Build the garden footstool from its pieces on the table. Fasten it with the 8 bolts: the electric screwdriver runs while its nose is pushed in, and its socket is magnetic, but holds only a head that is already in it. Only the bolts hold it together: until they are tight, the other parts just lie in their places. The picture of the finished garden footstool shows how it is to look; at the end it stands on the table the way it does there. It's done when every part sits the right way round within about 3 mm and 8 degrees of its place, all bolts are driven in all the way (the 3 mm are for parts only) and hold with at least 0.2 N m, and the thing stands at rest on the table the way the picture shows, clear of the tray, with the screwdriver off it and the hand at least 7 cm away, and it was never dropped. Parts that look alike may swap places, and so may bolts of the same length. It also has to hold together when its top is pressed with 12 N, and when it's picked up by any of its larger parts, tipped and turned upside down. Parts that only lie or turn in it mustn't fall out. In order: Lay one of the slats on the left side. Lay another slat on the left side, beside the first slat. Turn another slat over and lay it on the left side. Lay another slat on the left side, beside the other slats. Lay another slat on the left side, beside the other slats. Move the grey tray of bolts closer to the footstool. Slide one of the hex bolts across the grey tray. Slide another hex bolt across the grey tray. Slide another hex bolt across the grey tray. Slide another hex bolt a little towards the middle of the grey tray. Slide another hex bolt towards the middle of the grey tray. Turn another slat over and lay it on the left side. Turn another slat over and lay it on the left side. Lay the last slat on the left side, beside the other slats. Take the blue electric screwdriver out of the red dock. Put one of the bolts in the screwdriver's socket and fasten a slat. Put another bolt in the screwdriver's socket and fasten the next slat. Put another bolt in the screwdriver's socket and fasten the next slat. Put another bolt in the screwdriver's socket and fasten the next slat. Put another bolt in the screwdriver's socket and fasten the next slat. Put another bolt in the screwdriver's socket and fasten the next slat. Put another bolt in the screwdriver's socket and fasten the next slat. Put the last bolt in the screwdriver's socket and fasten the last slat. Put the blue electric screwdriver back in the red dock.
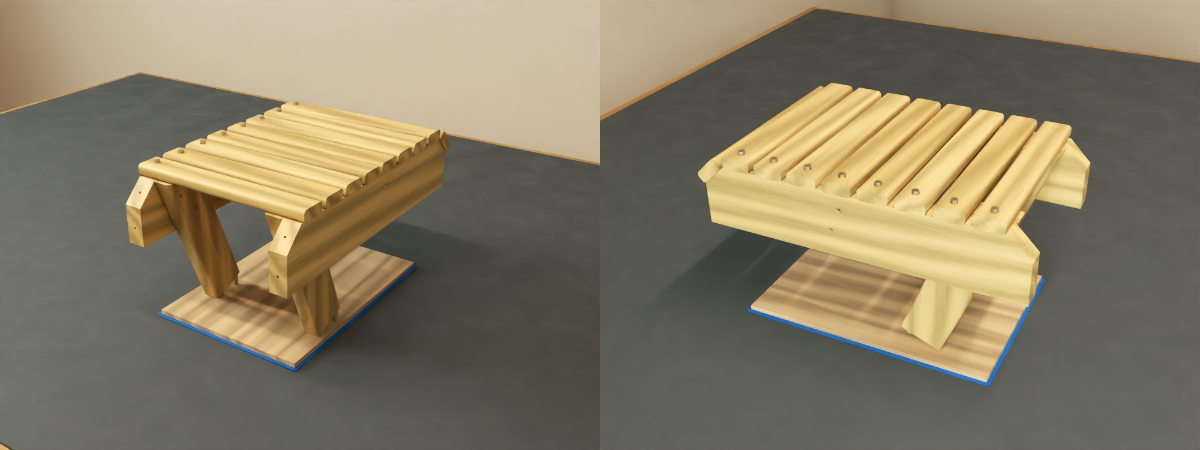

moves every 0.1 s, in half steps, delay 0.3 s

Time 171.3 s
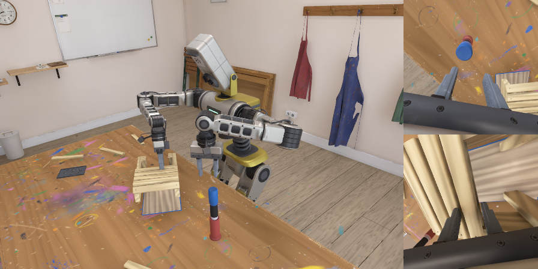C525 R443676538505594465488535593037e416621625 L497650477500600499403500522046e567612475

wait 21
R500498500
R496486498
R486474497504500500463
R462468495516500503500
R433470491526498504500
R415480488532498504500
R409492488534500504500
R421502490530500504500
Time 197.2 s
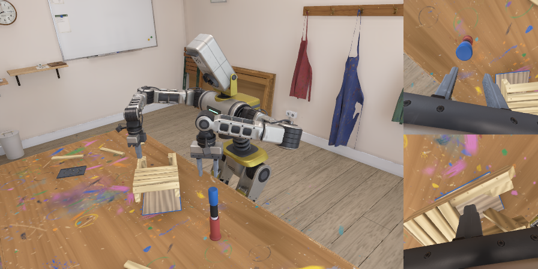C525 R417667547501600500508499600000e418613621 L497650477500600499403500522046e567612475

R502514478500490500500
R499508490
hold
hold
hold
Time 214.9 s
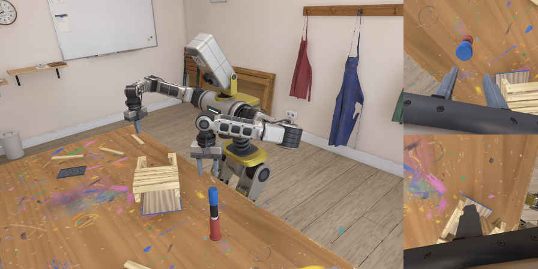C525 R409652591500600500568500574000e420608659 L497650477500600499403500522046e567612475

R489498567500530500500
R491498547502520500500
R496498528502512500500
R499500514500506500500
R500500506
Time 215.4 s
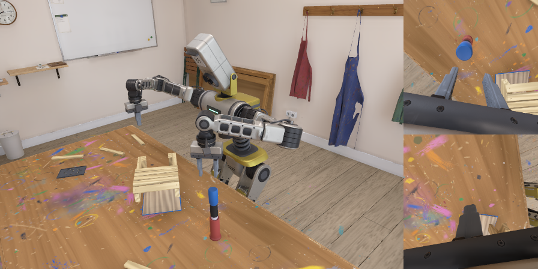C525 R406651613500600500588500547000e427613679 L497650477500600499403500522046e567612475

hold
hold
hold
hold
hold
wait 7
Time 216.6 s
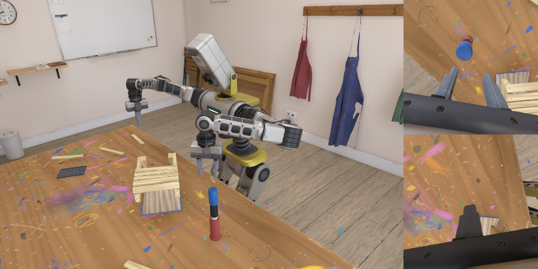C525 R405650616500600500590500544000e429614681 L497650477500600499403500522046e567612475

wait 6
R500500498
R501502488500496500500
R504506474500490500500e491486483
R510512449500478500500
R515516425500468500500
R514522409500462498500
R513522401500458500500
R513522401500456500500
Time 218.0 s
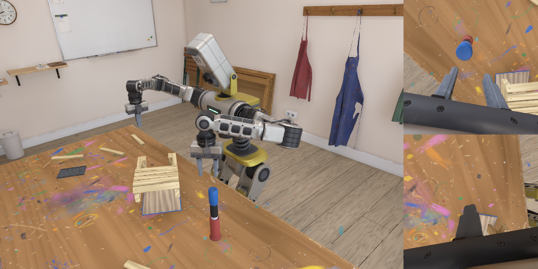C525 R407652608500600500584500554000e427612677 L497650477500600499403500522046e567611475

R515522401498458500500e476488411
R515522401498458500500
R513522401498458500500
R513524401498456500500
R515526401498456500500
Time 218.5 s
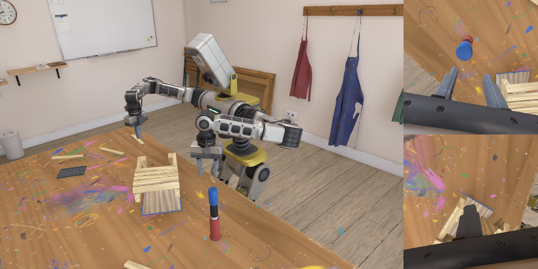C525 R411658582500600500558499582000e418609655 L497650477500600499403500522046e567611475

R517524401500458500500
R517524403500458500500
R515524407498460500500
R514524415498462500500
R515520429498468502500
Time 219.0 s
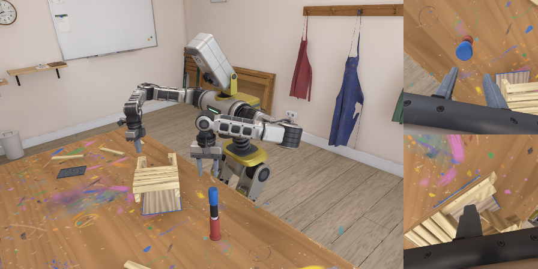C525 R415664555501600501521499598000e416611629 L497650477500600499403500522046e567611475

R512518445498476502500
R508516465498486500500
R503514482498492500500
R499508492
hold
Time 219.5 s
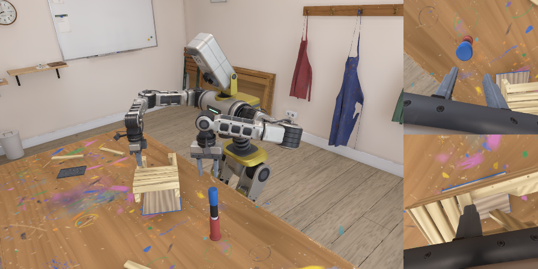C525 R419670536501600500492500600000e421615609 L497650477500600499403500522046e567611475

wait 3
R500500500
R500502500
R500504500
R500508500
R500512500
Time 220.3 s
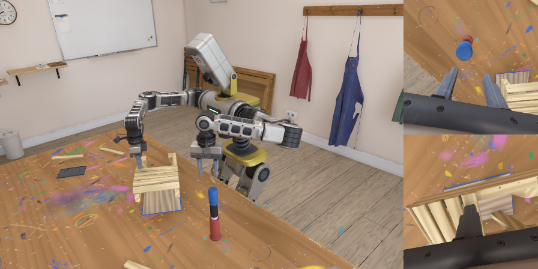C525 R419672534500600500490501599000e422616607 L497650477500600499403500522046e567611475

R500514500
R500512500
R500510500
R500508500
R498508500
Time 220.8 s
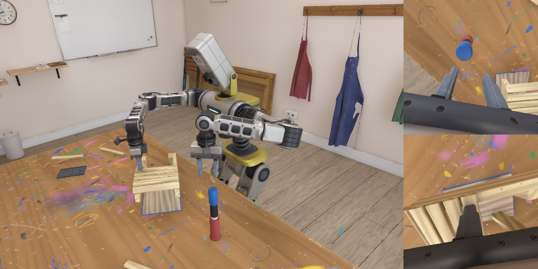C525 R419674534501600500490500599000e422617607 L497650477500600499403500522046e567611475

R498508502
R498508504
R499508508
R497508510
R497510512
R497508512
R497508512
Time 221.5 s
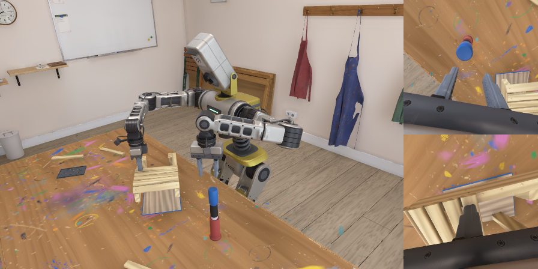C525 R419675534500600499490501599000e422617607 L497650477500600499403500522046e567611475

R497508512
R497508512504500500500
R497508510
hold
hold
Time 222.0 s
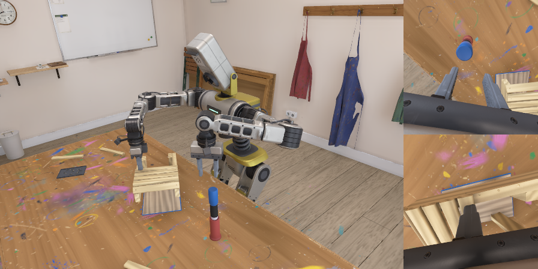C525 R418675536500600499490501599000e421617609 L497650477500600499403500522046e567611475

hold
R497506508
R497502508
R497496508
R498488504
R502484500
R502486500
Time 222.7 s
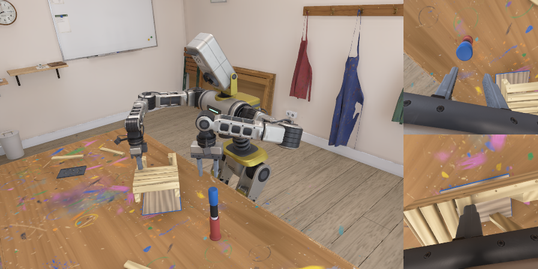C525 R418675537501600499490501599000e421617610 L497650477500600499403500522046e567611475

hold
hold
hold
hold
hold
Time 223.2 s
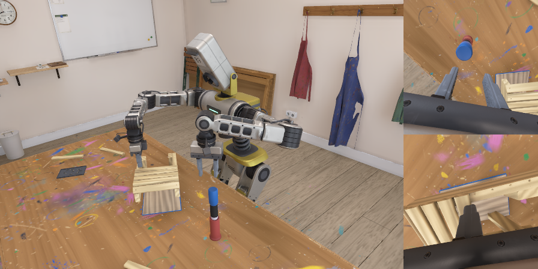C525 R418672538501600500490500599000e421616610 L497650477500600499403500522046e567611475

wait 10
R500498500e502492500
R498490500
R498476502500502500500
R497460520500510500500
R493448545500520500500
R489448569500530500500
